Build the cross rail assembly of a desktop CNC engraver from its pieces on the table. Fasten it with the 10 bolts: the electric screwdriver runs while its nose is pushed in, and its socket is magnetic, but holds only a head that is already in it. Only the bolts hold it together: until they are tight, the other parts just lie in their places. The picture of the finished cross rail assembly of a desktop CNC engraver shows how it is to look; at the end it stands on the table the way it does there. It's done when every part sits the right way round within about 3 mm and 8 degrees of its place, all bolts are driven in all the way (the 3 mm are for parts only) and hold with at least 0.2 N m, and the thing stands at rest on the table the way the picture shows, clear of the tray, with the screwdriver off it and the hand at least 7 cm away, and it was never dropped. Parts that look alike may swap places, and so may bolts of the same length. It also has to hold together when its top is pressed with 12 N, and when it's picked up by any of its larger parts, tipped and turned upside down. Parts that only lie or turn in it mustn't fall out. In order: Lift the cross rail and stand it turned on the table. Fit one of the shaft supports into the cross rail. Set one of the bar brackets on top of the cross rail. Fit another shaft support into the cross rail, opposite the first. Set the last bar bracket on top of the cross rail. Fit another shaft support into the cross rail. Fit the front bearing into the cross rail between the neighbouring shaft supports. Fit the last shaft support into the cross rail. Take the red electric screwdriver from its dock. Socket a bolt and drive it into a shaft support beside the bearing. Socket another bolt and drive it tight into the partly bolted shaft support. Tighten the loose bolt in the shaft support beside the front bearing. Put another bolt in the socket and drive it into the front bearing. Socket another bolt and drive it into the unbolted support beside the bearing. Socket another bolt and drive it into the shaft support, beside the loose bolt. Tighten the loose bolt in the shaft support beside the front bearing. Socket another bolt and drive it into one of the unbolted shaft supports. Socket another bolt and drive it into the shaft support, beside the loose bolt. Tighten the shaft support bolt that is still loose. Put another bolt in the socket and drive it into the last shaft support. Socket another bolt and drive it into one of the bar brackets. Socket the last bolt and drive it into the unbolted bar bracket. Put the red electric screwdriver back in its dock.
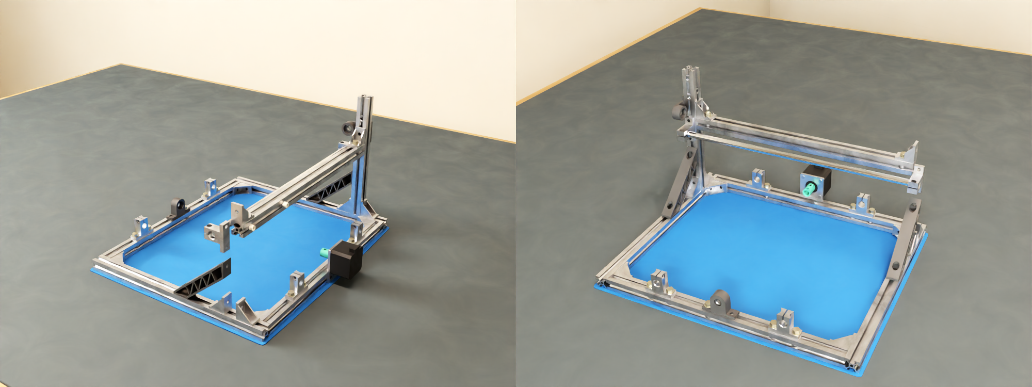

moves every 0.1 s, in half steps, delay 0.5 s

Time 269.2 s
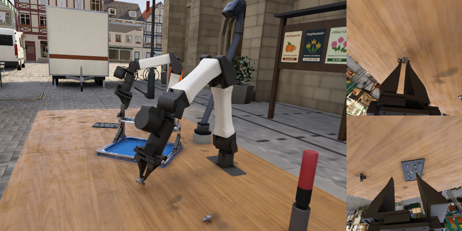C512 R433576634463593497500497400056 L481594440463593491591534477012

L489494566544496485500
L493494565543496483500
L493494565543494483500
L492494561543492481500
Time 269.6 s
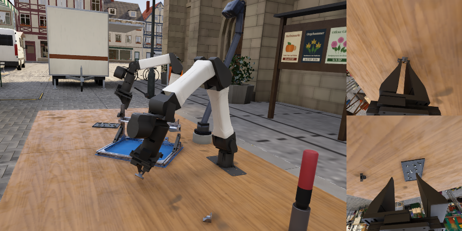C512 R433576634463593497500497400056 L479595454468594516593534487012

L490496553540490478500
L489498545538488474500
L486502540533486473500
L485504536529484472500
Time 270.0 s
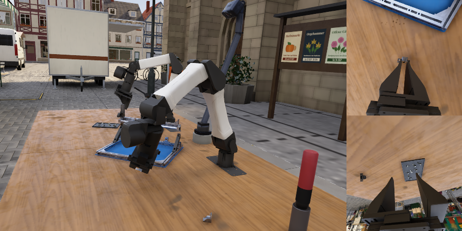C512 R433576634463593497500497400056 L478594464476589538596527497012

L486508529525486472500
L488514523520488478500
L491522516515492485500
L494524511
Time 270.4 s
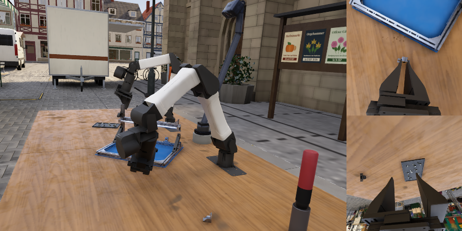C512 R433576634463593497500497400056 L477594472485582556599512508012

L495518507505498495500
L495510505
hold
hold
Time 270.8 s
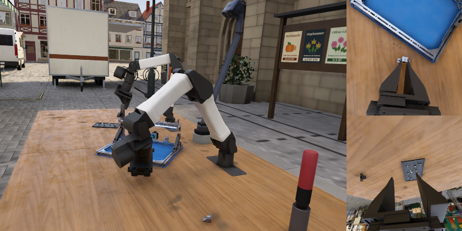C512 R433576634463593497500497400056 L475596476491576564599498516012

hold
hold
hold
hold
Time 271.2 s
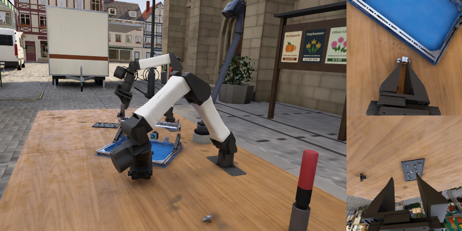C512 R433576634463593497500497400056 L475597477492576565598495517012

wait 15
L496508501
L498510498500500500500
L498514500
L499516504
L499518506502500498500
hold
L502514508
hold
L501510506502500498500
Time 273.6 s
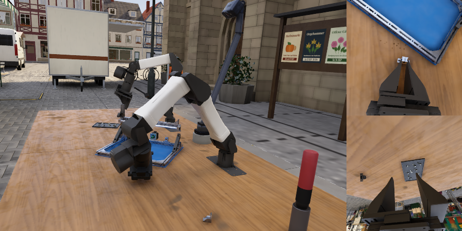C512 R433576634463593497500497400056 L475598476492576564599496517012

L499506504502500500522
L499504504
hold
hold
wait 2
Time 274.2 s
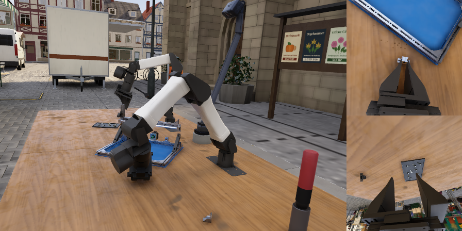C512 R433576634463593497500497400056 L475598476492576564598496517013

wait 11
L500504502
L500500498500500500500
L500492492498500502500
L501480485
L502468479496500503494
L503460477494500501500
L504462481490502500500
L502472491484504499500
L498486500477504498500
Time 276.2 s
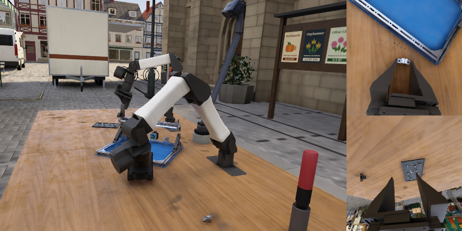C512 R433576634463593497500497400056 L475598476491576564598497517034

L497494505471502496500
L498498511464504495500
L500498510460502494500
L499498506458500496500
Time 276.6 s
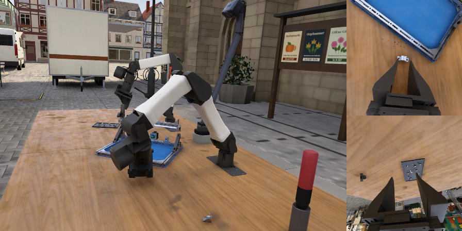C512 R433576634463593497500497400056 L476594474493578563599496516028

L499496504463500497500
L498496502471498500500
L498496502480500500500
hold
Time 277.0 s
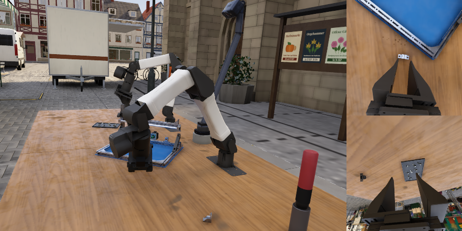C512 R433576634463593497500497400056 L475593474496587549599496516028

L500496502494500501500
hold
hold
hold
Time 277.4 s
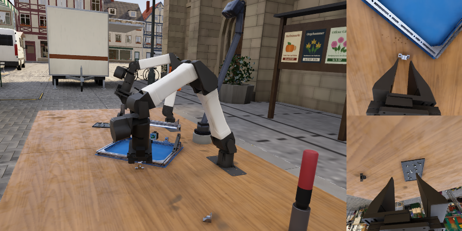C512 R433576634463593497500497400056 L475593475497595531599497517028

hold
hold
hold
hold
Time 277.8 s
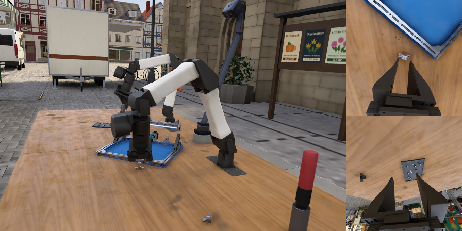C512 R433576634463593497500497400056 L475593475498596529599497517028

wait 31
L501504504498500500500
L501514506500500498500
L502524508502500498500
L500530508
L500536512502498498500
L501540514
L501534514504498497500
L502526512
L502516508
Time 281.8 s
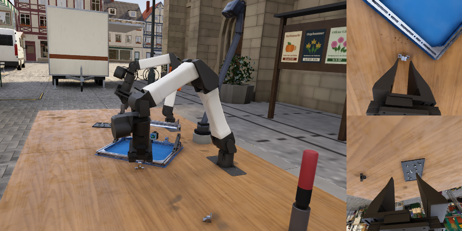C512 R433576634463593497500497400056 L475595475498596529599497517028

L502512508
hold
hold
L502508508502500498472
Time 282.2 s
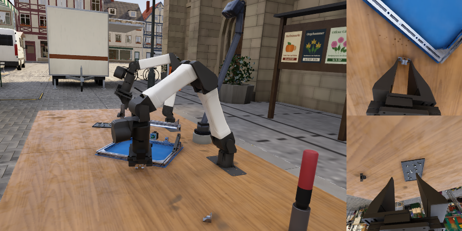C512 R433576634463593497500497400056 L475600477497596529598497518028

hold
hold
hold
hold
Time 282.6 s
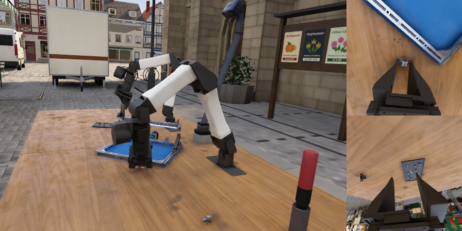C512 R433576634463593497500497400056 L475600477497596529598497518028

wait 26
L501502504502500500500
L498492500498500502500
L496482501
L496474503499502504500
L497466505497506505500
L495460507495508505500
L495458513495514505500
L497462523496518503500
L500466533496526503500
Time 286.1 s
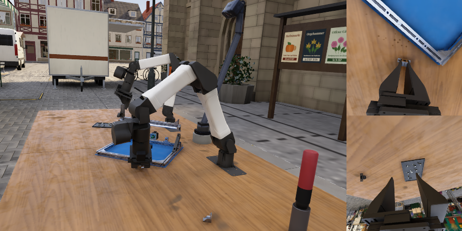C512 R433576634463593497500497400056 L475600477498596529598497518013

L505466536496532503500
L510472537498538502500
L514484538500542500500
L516492538502542500500
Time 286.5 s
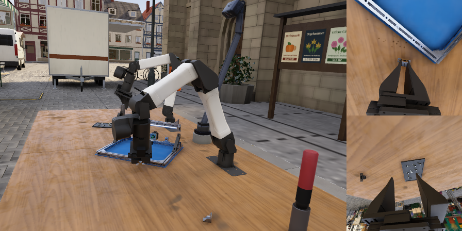C512 R433576634463593497500497400056 L475595479499596528599498513013

L515498534502538498500
L513508524502530498500
L509520516502522498500
L506526509
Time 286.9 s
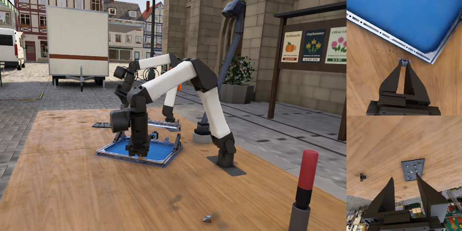C512 R433576634463593497500497400056 L477592485504596528600497495013

L505526505
L505524503
L505518503499504496500
L505514503
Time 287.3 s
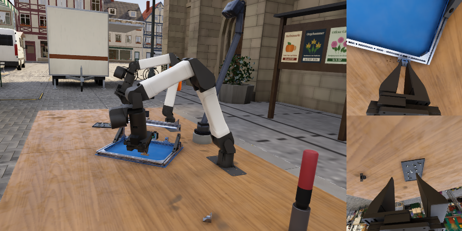C512 R433576634463593497500497400056 L479591490510596528597498475013

hold
hold
hold
hold
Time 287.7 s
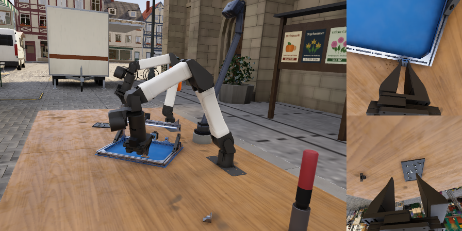C512 R433576634463593497500497400056 L479594491510596528596498472013

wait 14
L504512501
L506512501501502494500
L508512500500500492500
hold
L504506499
hold
hold
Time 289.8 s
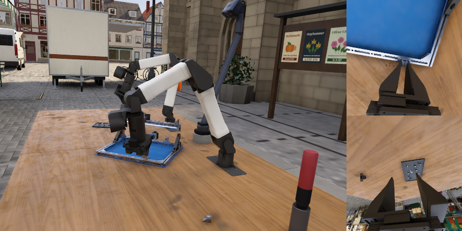C512 R433576634463593497500497400056 L479595491511595528596497471013

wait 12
L502506500
L502510502501500496500
L502512500
L502514500501500496500
L502514502
L502514502501500496500
hold
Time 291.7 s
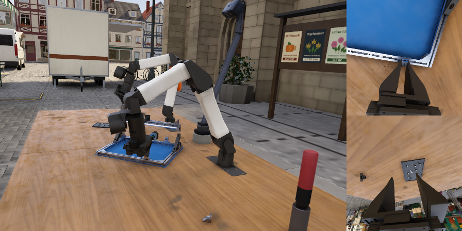C512 R433576634463593497500497400056 L480595491513595528596496471013

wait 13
L502512500501500496519
L500508500500500498500
L498502502500500500500
hold
hold
L498502500
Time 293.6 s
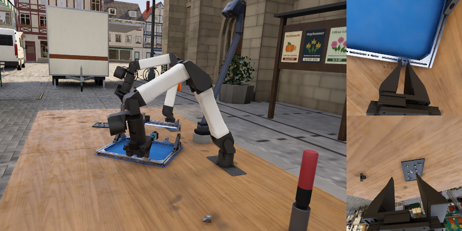C512 R433576634463593497500497400056 L480596491513595528596495472013

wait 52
L498500500
L498498500
L496494501500500502500
L495486495
L494476489499500504500
L493464485
L494458481496500503496
L497462476498502500500
L500472471498506500500
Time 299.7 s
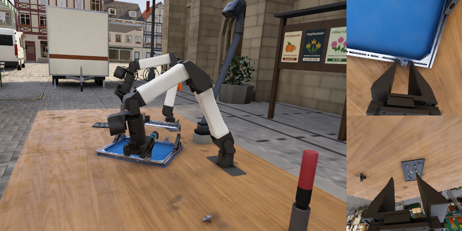C512 R433576634463593497500497400056 L480596491513595529596495472032

L505484462498512502500
L509494451497516505500
L512506438495524507500
L514514428493530507500
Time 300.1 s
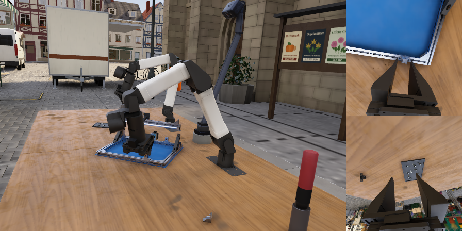C512 R433576634463593497500497400056 L480592489514595528596495471028

L519518414493536507500
L521520404493540507500
L528520398493542507500
L532518398493542506500
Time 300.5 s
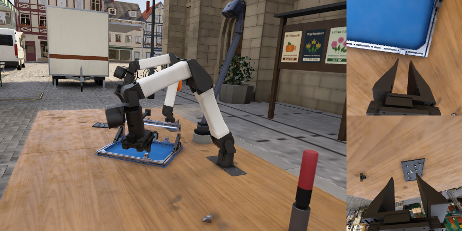C512 R433576634463593497500497400056 L480588483513596526594497465028

L536516397493542506500
L540516394493542504500
L548514392494542501500
L552514394494544499500
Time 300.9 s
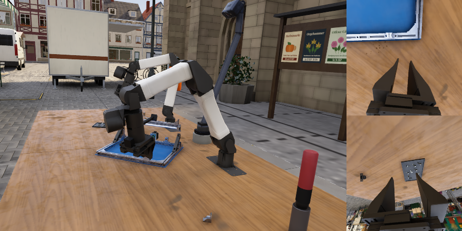C512 R433576634463593497500497400056 L484591469513597520584500445028

L556514395496544499500
L559512396497544496500
L562512396497542495500
L562512396499542494500
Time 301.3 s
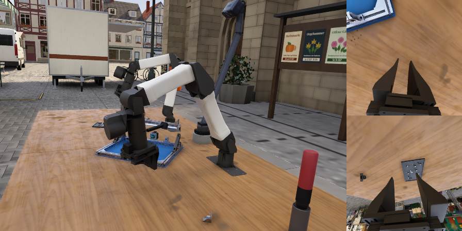C512 R433576634463593497500497400056 L490593455514598514570500429028

L565510397498542492500
L567508397500542492500
L570504400502542489500
L572500404504542489500
